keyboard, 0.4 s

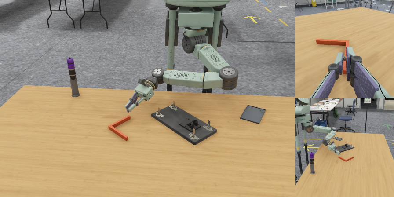R -97 724 1173, -60 38 -70, -76 0 65, 5. Base. Camera 788, 0 50 87, 100 1 0

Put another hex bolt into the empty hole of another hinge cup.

> d11 r2 w2 i7 q1 l6 x5
